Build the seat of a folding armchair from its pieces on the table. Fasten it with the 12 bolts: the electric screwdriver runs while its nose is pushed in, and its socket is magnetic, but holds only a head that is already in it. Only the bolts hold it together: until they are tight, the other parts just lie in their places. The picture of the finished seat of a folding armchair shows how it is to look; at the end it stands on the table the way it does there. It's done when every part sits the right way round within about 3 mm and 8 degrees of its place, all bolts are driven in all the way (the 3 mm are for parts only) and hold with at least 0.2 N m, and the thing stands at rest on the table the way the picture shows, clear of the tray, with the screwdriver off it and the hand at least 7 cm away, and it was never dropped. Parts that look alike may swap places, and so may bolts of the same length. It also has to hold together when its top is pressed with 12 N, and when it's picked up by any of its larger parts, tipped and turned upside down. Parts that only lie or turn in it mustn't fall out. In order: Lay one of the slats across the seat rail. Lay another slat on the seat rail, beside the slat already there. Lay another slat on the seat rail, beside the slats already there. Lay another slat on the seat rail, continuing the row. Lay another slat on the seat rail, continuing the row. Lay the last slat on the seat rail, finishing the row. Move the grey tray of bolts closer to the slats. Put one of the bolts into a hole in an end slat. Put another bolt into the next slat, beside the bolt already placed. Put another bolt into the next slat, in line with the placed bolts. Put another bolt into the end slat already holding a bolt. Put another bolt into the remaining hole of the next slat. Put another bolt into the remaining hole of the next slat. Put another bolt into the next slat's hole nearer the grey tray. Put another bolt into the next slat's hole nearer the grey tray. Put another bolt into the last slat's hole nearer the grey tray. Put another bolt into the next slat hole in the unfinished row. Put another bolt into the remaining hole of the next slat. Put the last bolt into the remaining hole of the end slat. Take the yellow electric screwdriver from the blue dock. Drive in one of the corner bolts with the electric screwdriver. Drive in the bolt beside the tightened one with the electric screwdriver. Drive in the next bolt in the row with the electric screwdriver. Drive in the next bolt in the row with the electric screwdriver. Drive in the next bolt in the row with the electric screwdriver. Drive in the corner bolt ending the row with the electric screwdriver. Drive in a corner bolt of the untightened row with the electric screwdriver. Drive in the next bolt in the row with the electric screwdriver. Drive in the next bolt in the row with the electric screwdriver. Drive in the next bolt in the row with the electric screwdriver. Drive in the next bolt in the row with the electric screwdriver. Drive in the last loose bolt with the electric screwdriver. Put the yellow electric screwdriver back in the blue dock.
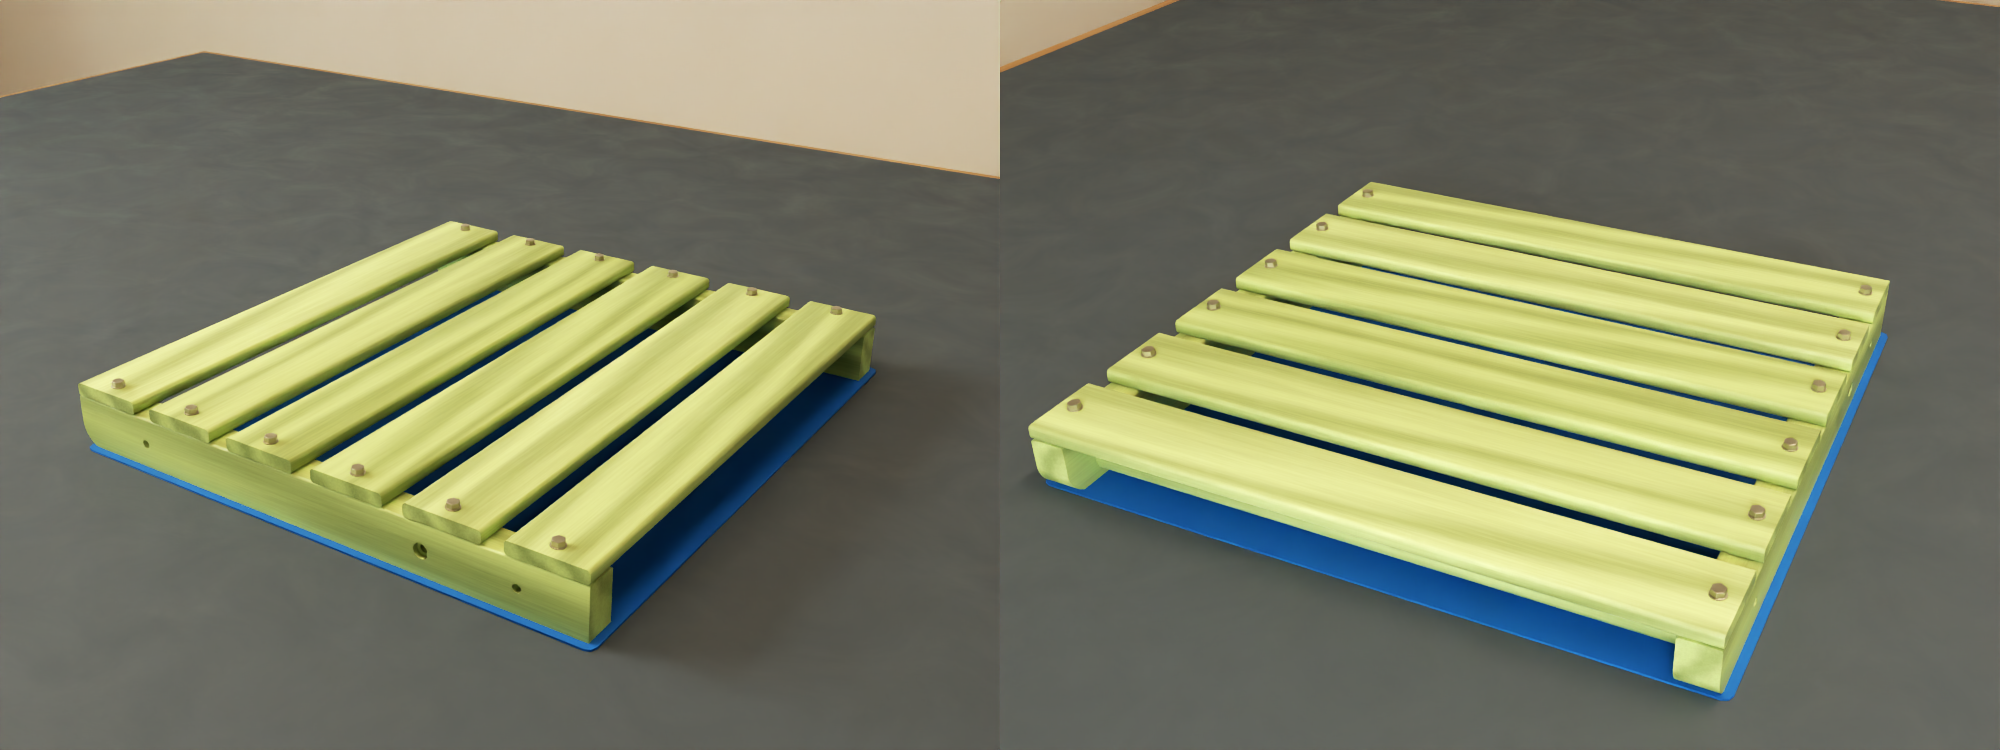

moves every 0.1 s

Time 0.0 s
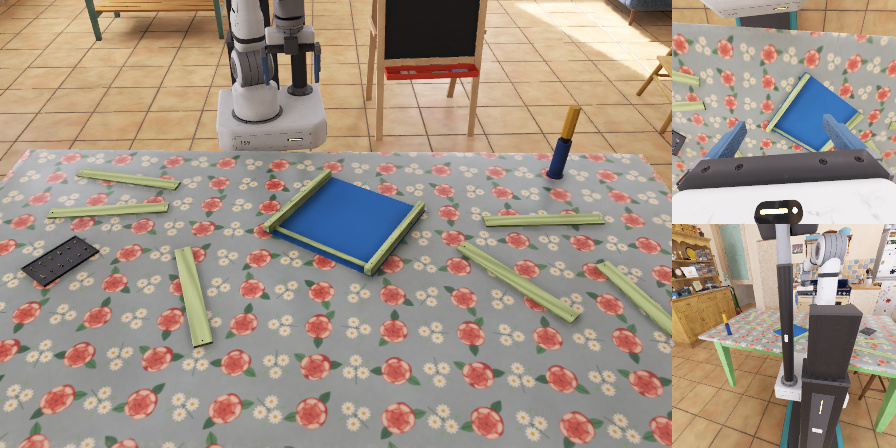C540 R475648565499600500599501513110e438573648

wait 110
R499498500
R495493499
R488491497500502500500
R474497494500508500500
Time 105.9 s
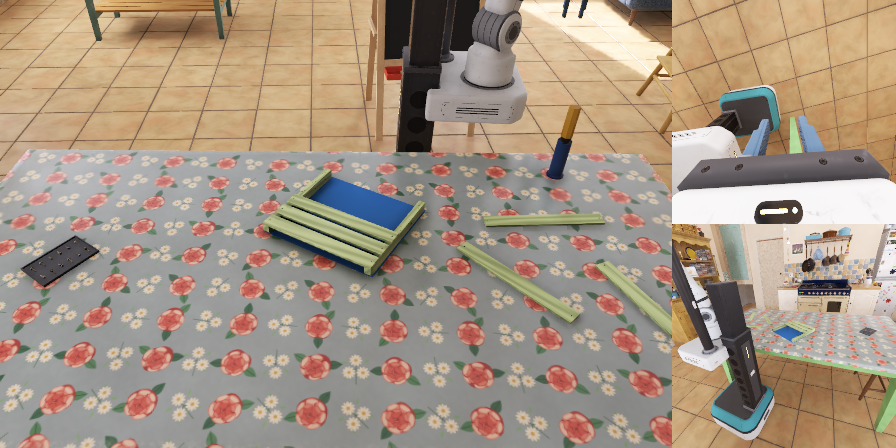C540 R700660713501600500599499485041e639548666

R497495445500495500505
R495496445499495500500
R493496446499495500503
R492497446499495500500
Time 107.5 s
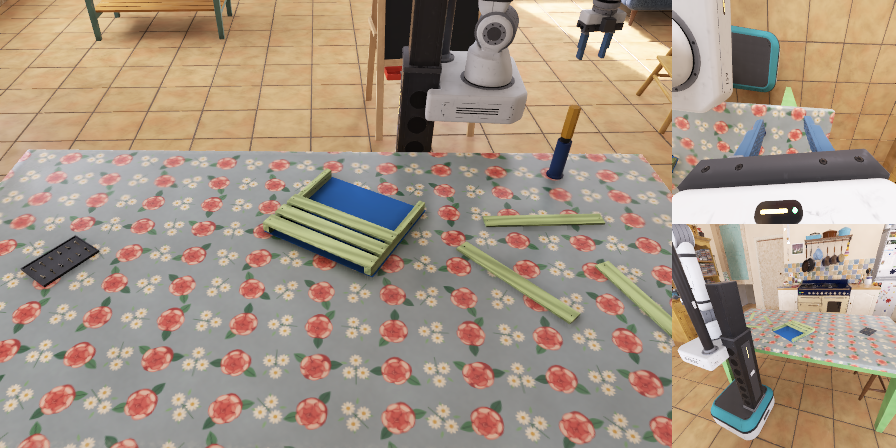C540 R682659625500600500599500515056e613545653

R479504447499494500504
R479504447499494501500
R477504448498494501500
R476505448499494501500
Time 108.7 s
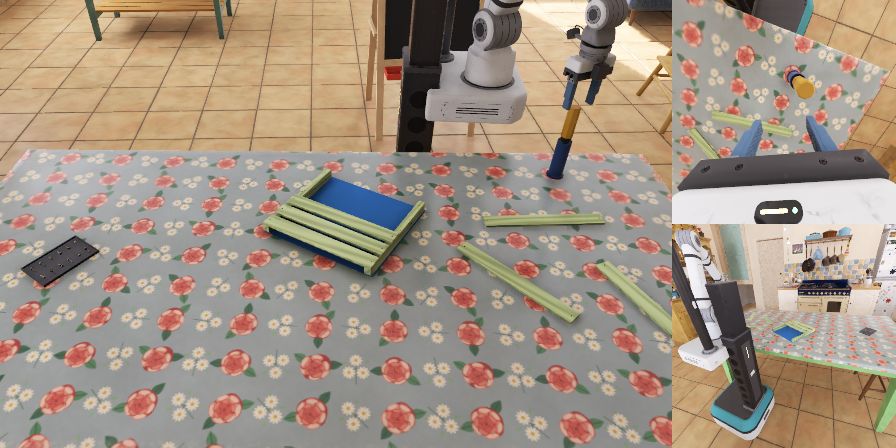C540 R654666564500600501592500539063e628547630

R471507453499494501500
R470508454499494500500
R469508455499494500500
R468509455499494500500
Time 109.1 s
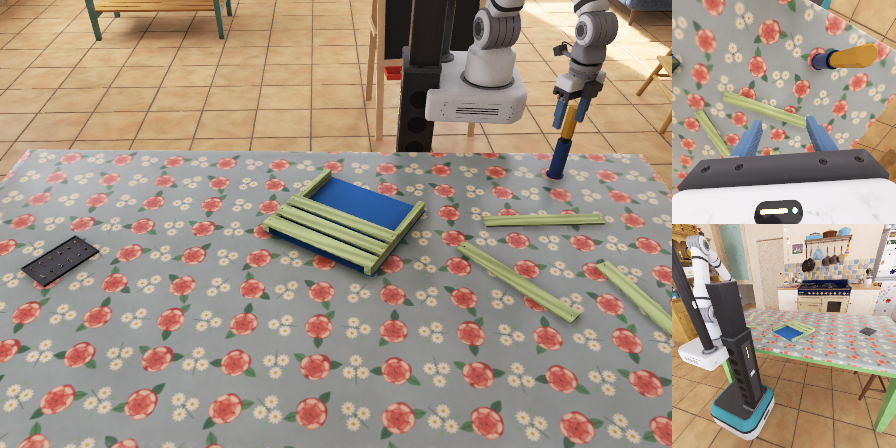C540 R642668546500600500588500547063e627551616

R467510454500494501500
R466511454500495501500
R465512455499495501500
R464512457499495500500
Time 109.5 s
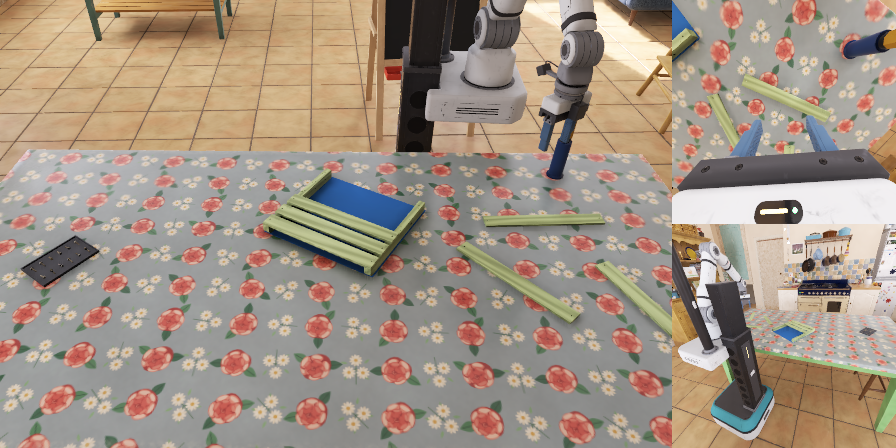C540 R629673528500600500585500553063e623558602

R464511457499495500500
R463513459500495500500
R462515461499495501500
R460517464499495501500
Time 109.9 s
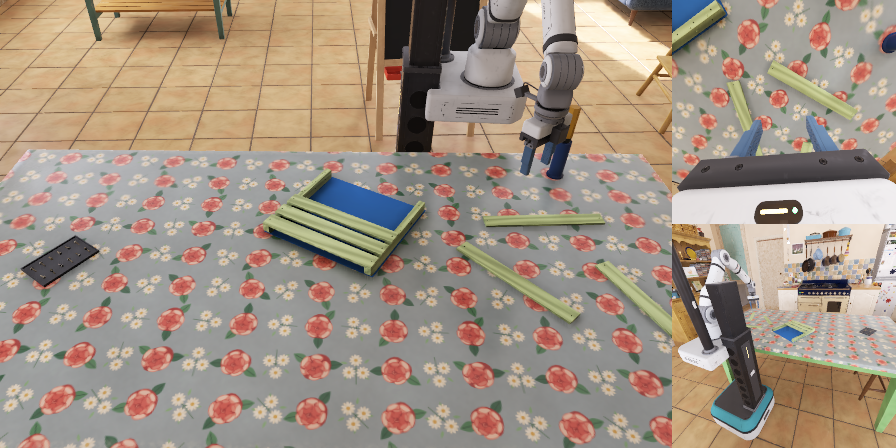C540 R614678511500600501581500559063e617567588

R460518466499496500500
R461520470500496500500
R463520474500497500500
R469519481499497501500
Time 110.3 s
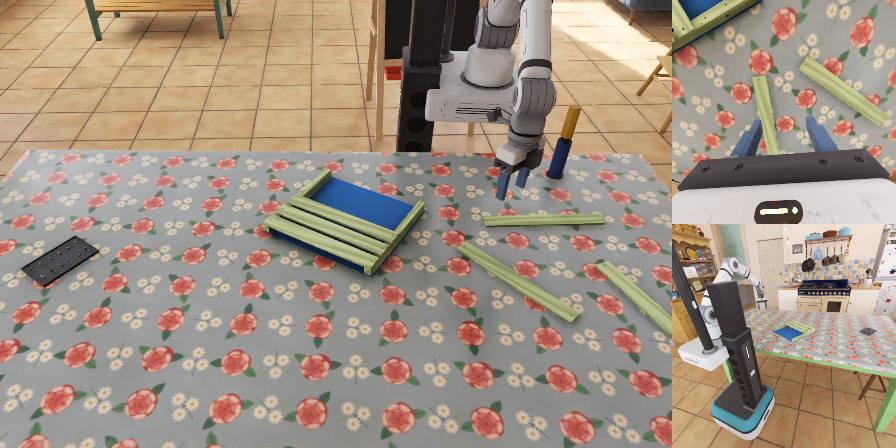C540 R598685499500600501577499564063e609578577

R476516487499498501500
R484513493
R488511495500499500500
R492510497
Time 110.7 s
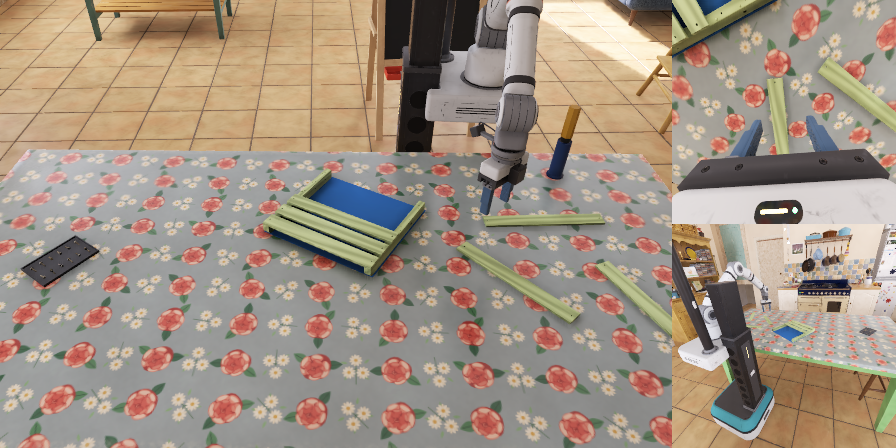C540 R590691495499600501576500566063e605584572

R495508498
R497506499
R498504500
R498503500
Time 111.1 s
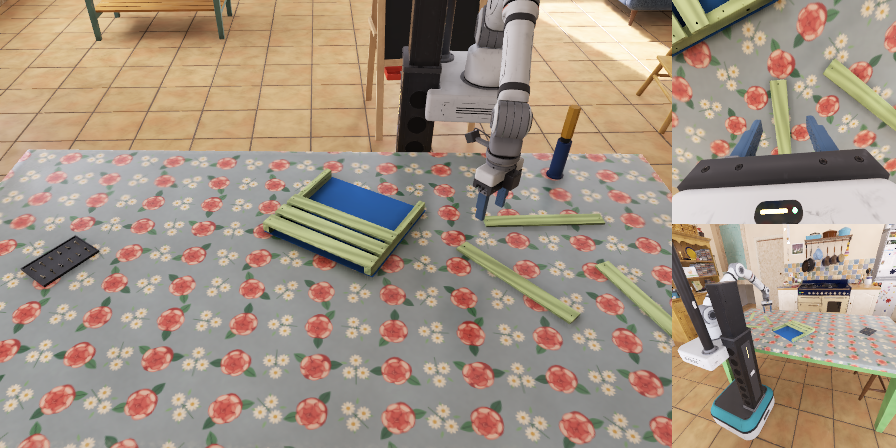C540 R589694494500600500575500566063e604586571

R499502500
R499502500
R500502500
R500502501
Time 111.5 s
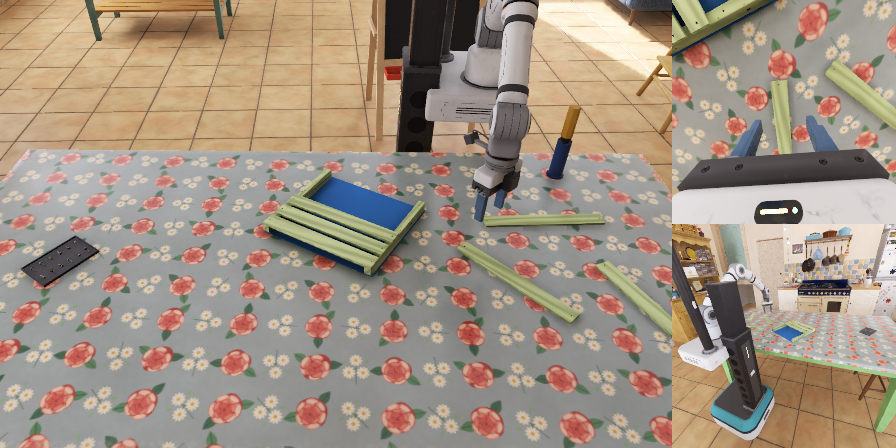C540 R588695494499600500575500566063e604586571

R500502501
R500502500
hold
R500501500
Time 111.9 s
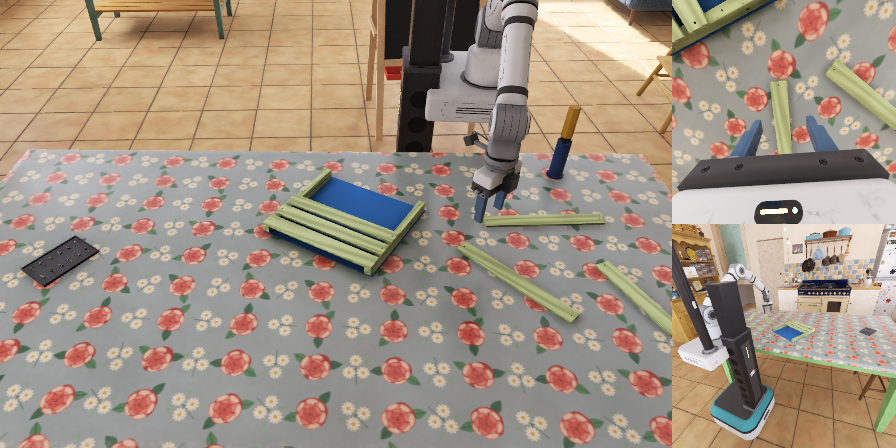C540 R588696494500600500575500566063e604586571

hold
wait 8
R500502498
R500508496
R501517493500500500495
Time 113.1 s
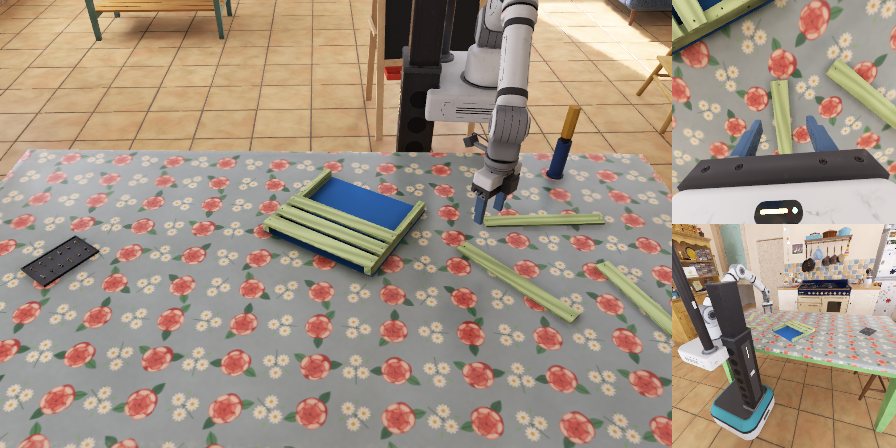C540 R588697494499600500575500566063e604588570

R503527490
R503535489499500500489
R502540492
R501540495
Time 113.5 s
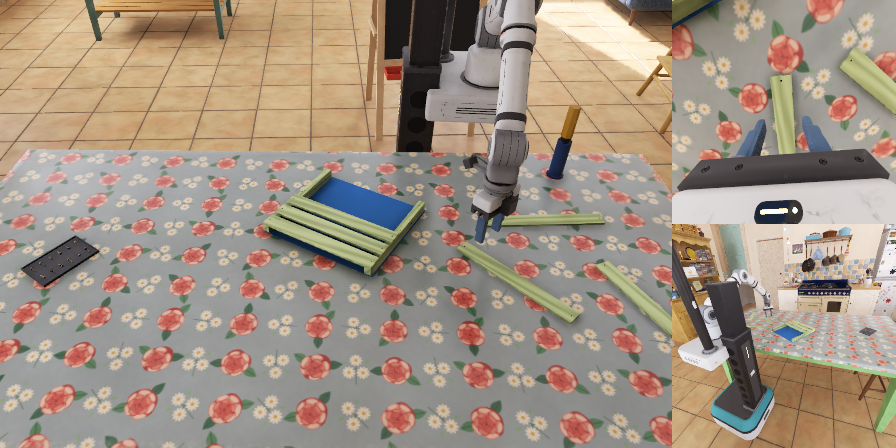C540 R589710490500600500575500566052e603597564

R501537498
R501531499
R501523500
R500514500
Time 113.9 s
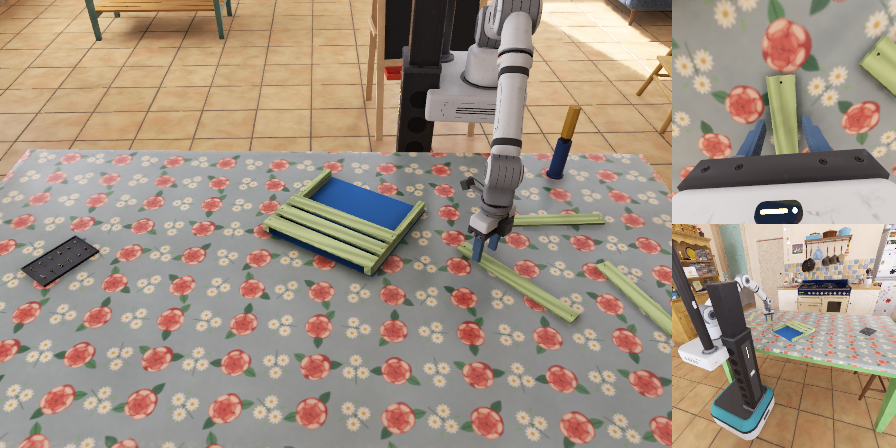C540 R589723489500600500575500566052e603605560

R500506500
R500501500
hold
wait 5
R499501501
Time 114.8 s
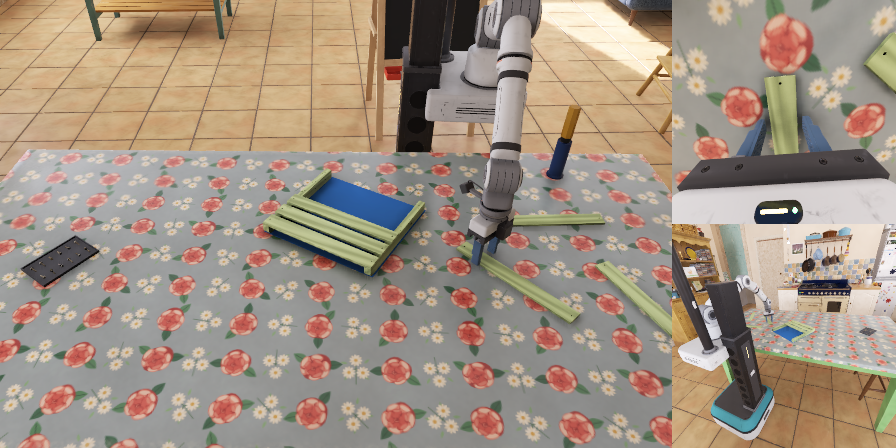C540 R589725489500600500575501566052e603606560

R499503503
R499505503500501500500
R499504502
R499503500
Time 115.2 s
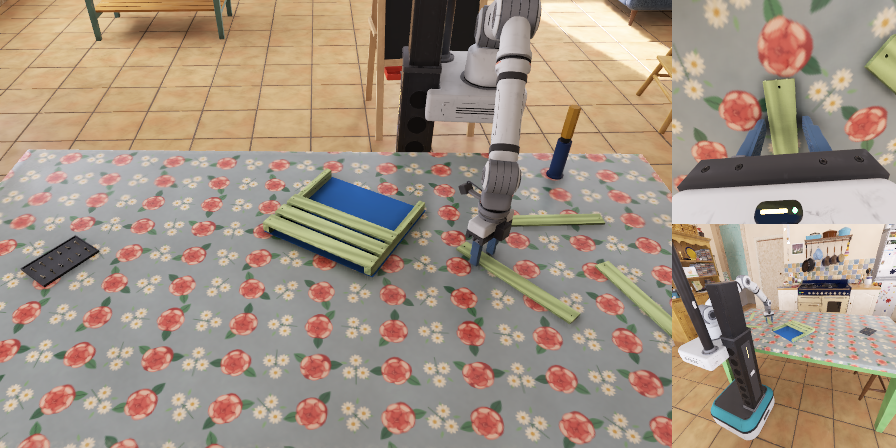C540 R589726490500600500576501565052e603606559

R500503500
R500503499
R500503500
R500503500
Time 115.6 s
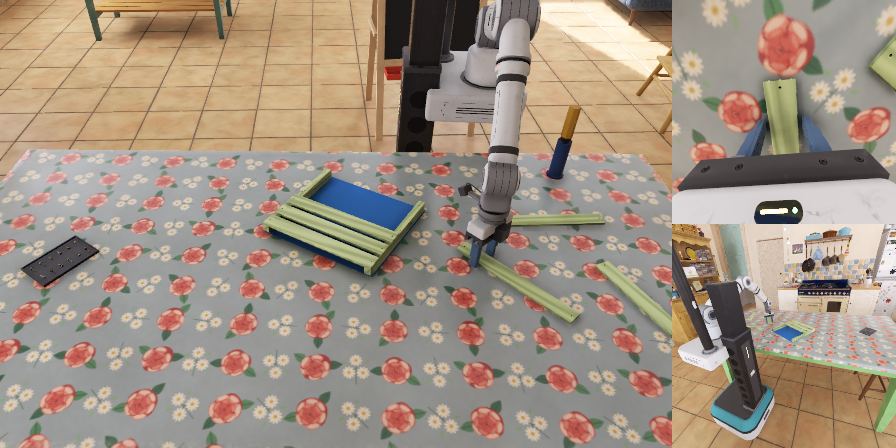C540 R589727490500600500576500565052e602607559

R500500500
hold
hold
hold
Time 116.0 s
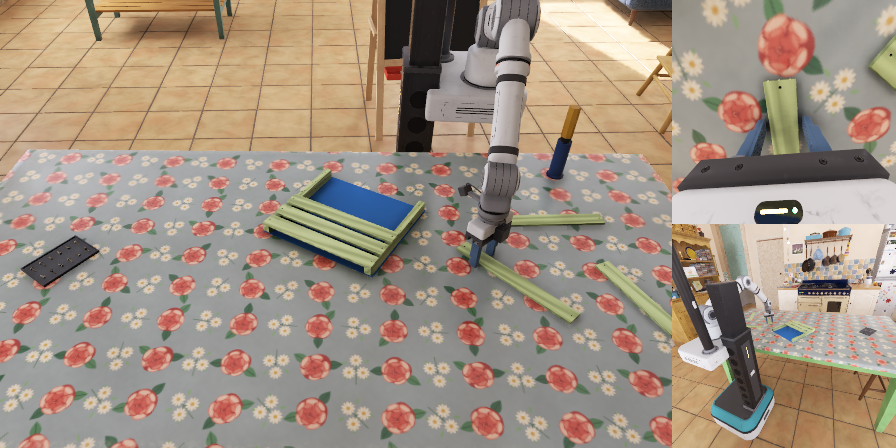C540 R589727490500600500576500565052e602607559

hold
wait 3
R500499500500500501472
hold
R500499500500500500500
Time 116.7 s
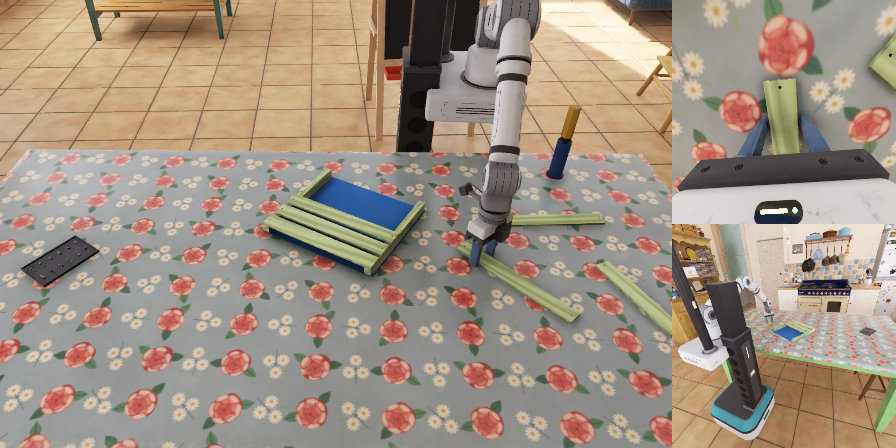C540 R589727490499600500576501565045e603607559

hold
hold
hold
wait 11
R500496500
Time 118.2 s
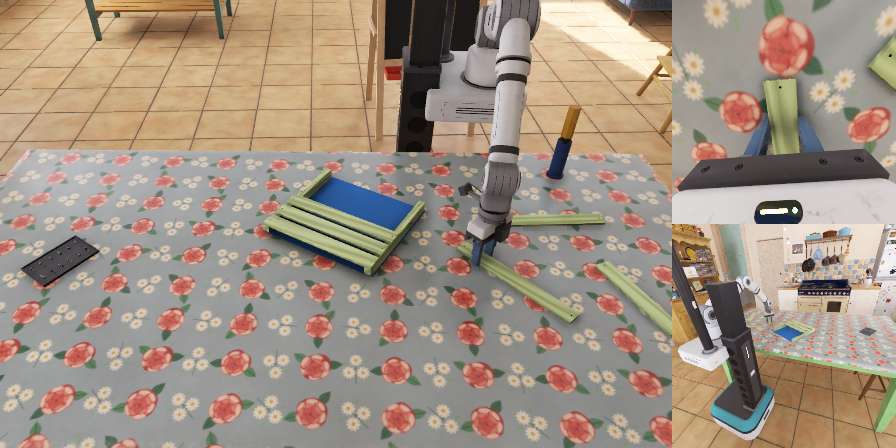C540 R589727490499600500576501565039e603607559

R500488500
R496480502500507500500
R489475505500518500500
R483475508500527500500
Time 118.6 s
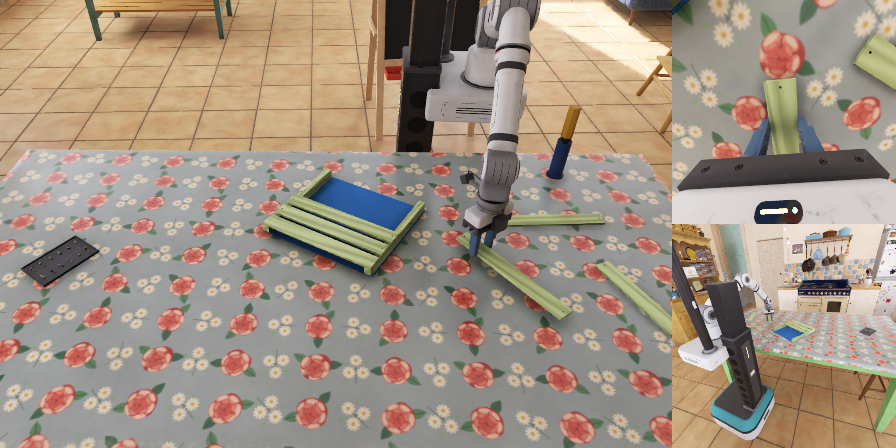C540 R586719491499600500585501552039e602602561

R479479511500531500500
R478484513500532500500
R477487513500532500500
R477490513501532500500
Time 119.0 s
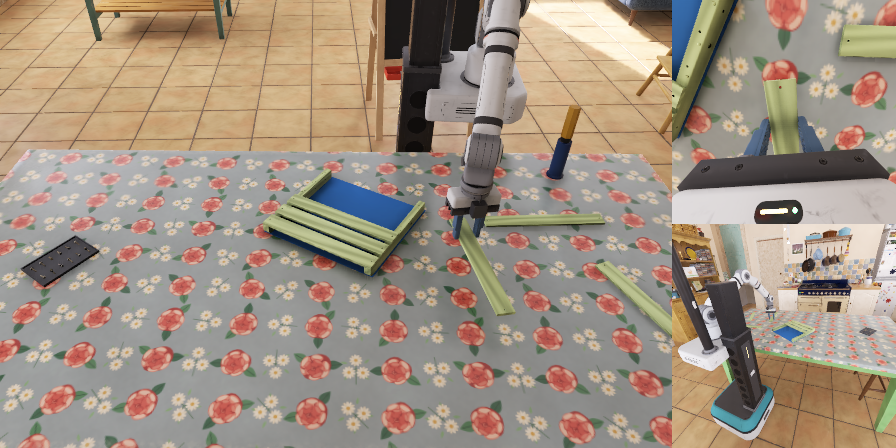C540 R577713496499600500600501510039e597596566

R477492512501532500500
R478495512500533500500
R478495512500532500500
R479495512500532500500
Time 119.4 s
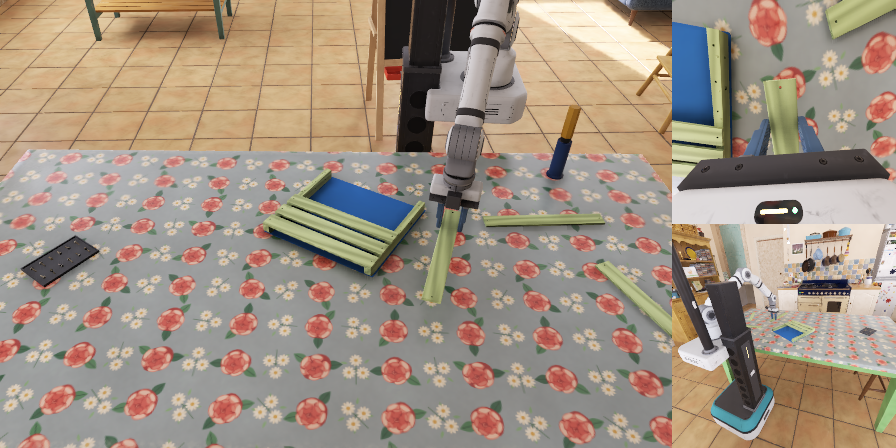C540 R569711500499600501595501470039e593594569

R479496512500532500500
R479497511500532500500
R478496510500532500500
R478496510500532500500
